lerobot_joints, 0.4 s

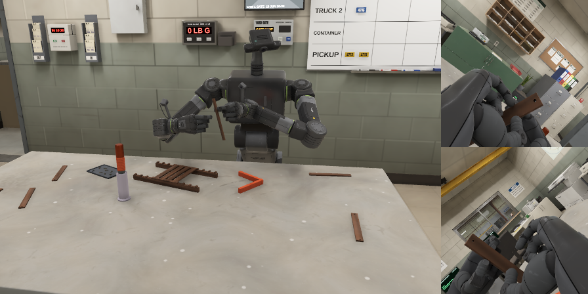R joints 53 38 -25 83 140 -62 8, 538 -143 261, -44 90 6, 88 41 25, 18, tips 17 24 106, 17 70 108, 6 44 74, -10 40 66, -22 39 60. L joints 73 12 -72 116 -20 -71 147, 525 -134 290, 50 -86 -4, -84 -48 -25, 8, tips 17 -31 106, 18 -63 107, 6 -45 62, -10 -43 56, -22 -42 51. Torso joints 180. Base. Camera 1991 135 618, -94 -16 -31, -16 99 -1
{"right_j1.pos": 53.3, "right_j2.pos": 38.3, "right_j3.pos": -25.1, "right_j4.pos": 82.6, "right_j5.pos": 140.4, "right_j6.pos": -61.9, "right_j7.pos": 7.9, "right_grip.pos": 19, "right_thumb_x.pos": 16.6, "right_thumb_y.pos": 23.7, "right_thumb_z.pos": 105.9, "right_index_x.pos": 17.1, "right_index_y.pos": 70.3, "right_index_z.pos": 107.8, "right_middle_x.pos": 6.1, "right_middle_y.pos": 44.0, "right_middle_z.pos": 73.8, "right_ring_x.pos": -9.6, "right_ring_y.pos": 40.3, "right_ring_z.pos": 65.6, "right_little_x.pos": -21.5, "right_little_y.pos": 39.1, "right_little_z.pos": 59.7, "left_j1.pos": 73.0, "left_j2.pos": 11.8, "left_j3.pos": -71.6, "left_j4.pos": 115.9, "left_j5.pos": -19.8, "left_j6.pos": -70.7, "left_j7.pos": 146.6, "left_grip.pos": 8, "left_thumb_x.pos": 17.3, "left_thumb_y.pos": -31.1, "left_thumb_z.pos": 106.2, "left_index_x.pos": 17.8, "left_index_y.pos": -62.6, "left_index_z.pos": 107.2, "left_middle_x.pos": 6.3, "left_middle_y.pos": -44.9, "left_middle_z.pos": 62.4, "left_ring_x.pos": -10.4, "left_ring_y.pos": -43.0, "left_ring_z.pos": 55.7, "left_little_x.pos": -21.9, "left_little_y.pos": -42.0, "left_little_z.pos": 50.9, "t1.pos": 180.4, "forward.pos": 0.0, "left.pos": 0.0, "turn_left.pos": 0.0}

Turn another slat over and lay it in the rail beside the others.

{"right_j1.pos": 52.2, "right_j2.pos": 36.3, "right_j3.pos": -25.1, "right_j4.pos": 83.2, "right_j5.pos": 142.2, "right_j6.pos": -62.2, "right_j7.pos": 9.0, "right_grip.pos": 19, "right_thumb_x.pos": 16.5, "right_thumb_y.pos": 23.5, "right_thumb_z.pos": 105.9, "right_index_x.pos": 16.4, "right_index_y.pos": 70.1, "right_index_z.pos": 107.1, "right_middle_x.pos": 6.2, "right_middle_y.pos": 43.9, "right_middle_z.pos": 73.5, "right_ring_x.pos": -9.6, "right_ring_y.pos": 40.3, "right_ring_z.pos": 65.6, "right_little_x.pos": -21.4, "right_little_y.pos": 39.1, "right_little_z.pos": 59.1, "left_j1.pos": 73.0, "left_j2.pos": 11.9, "left_j3.pos": -71.6, "left_j4.pos": 116.0, "left_j5.pos": -19.8, "left_j6.pos": -70.7, "left_j7.pos": 146.6, "left_grip.pos": 0, "left_thumb_x.pos": 18.1, "left_thumb_y.pos": -37.6, "left_thumb_z.pos": 103.2, "left_index_x.pos": 18.8, "left_index_y.pos": -55.7, "left_index_z.pos": 103.5, "left_middle_x.pos": 6.3, "left_middle_y.pos": -44.9, "left_middle_z.pos": 62.7, "left_ring_x.pos": -10.5, "left_ring_y.pos": -42.6, "left_ring_z.pos": 55.9, "left_little_x.pos": -21.4, "left_little_y.pos": -42.0, "left_little_z.pos": 50.8, "t1.pos": 180.4, "forward.pos": 0.0, "left.pos": 0.1, "turn_left.pos": 0.0}
